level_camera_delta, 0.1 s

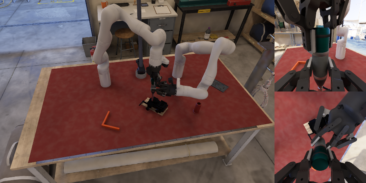R 106 788 875, 1 100 1, 50 0 -87, 34. L 114 848 874, -98 0 18, 18 0 98, 33. Camera 1093, 0 71 70, 100 0 0

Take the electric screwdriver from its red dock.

R500500500500500500467 L500500500500500500519
